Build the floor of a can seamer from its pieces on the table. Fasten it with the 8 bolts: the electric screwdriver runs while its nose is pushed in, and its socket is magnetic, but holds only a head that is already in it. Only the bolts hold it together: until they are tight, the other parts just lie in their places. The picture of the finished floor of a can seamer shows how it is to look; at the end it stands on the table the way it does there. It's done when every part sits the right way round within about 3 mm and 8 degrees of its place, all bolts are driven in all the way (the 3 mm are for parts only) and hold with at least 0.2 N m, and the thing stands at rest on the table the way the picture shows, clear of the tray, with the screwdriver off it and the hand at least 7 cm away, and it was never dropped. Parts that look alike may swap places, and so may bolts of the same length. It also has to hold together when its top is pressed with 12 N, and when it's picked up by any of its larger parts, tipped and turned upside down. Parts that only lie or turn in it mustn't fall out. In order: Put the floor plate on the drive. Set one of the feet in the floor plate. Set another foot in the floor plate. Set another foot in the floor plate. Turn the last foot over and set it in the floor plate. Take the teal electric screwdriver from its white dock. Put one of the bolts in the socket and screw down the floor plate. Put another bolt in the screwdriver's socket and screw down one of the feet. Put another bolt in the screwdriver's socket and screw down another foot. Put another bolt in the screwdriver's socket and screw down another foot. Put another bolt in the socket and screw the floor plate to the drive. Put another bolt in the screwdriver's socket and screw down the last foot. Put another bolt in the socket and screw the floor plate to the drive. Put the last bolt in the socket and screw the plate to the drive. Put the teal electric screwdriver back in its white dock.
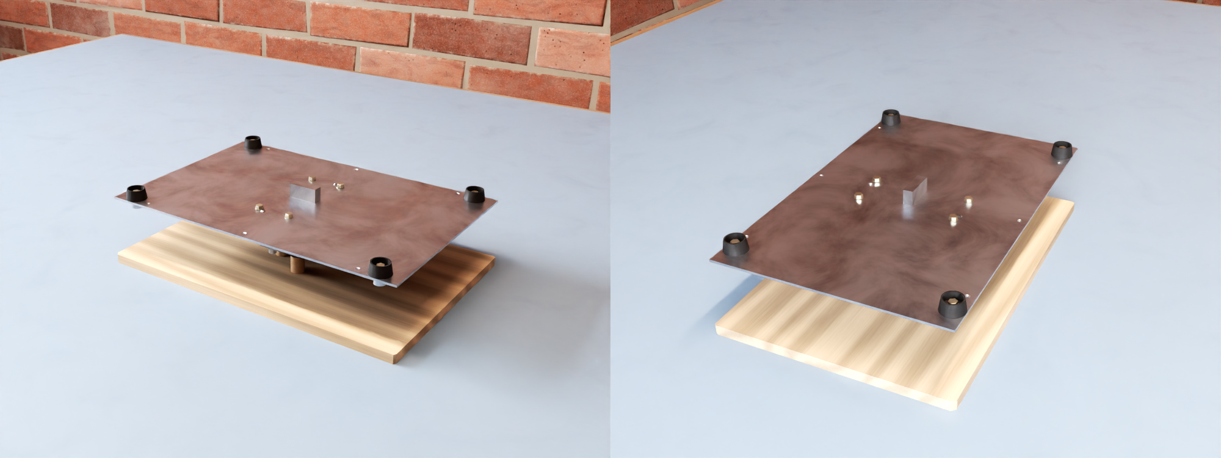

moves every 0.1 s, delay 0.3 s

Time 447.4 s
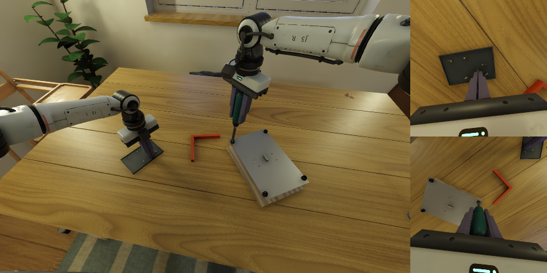C550 R524606355499600500438499579031e572528297 L441652347505600496570500571001e399558292

hold
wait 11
R500499501
R500495501
R501490502
R502484502
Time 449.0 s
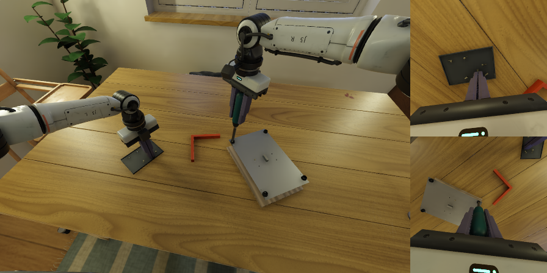C550 R524606355499600500438500579031e572528297 L441652347505600496570500571001e399558292

R502483502
R503485502e498490498
R502490501
hold
hold
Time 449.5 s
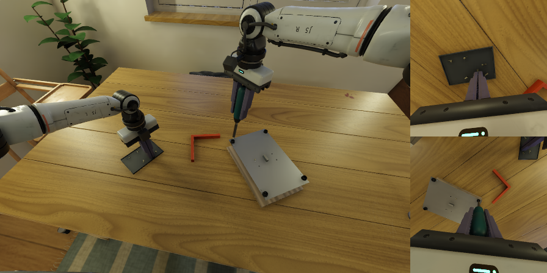C550 R525601355499600500438499579031e572526297 L441652347505600495570500571001e399558292

hold
hold
hold
hold
hold
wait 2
